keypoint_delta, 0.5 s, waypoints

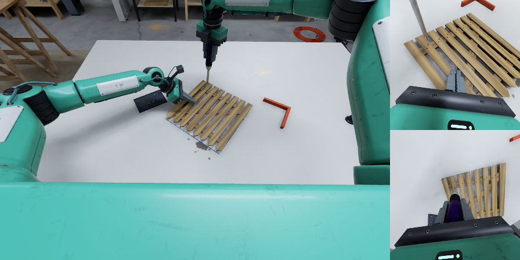R 62 394 601, 1 100 0, 76 0 -65, 30. L -19 556 504, 70 71 6, 8 0 -100, 2. Base. Camera 601, 0 86 52, 100 0 0

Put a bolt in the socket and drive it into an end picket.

R501522506523501481478501519 L500500500500501505500501496 B500500500
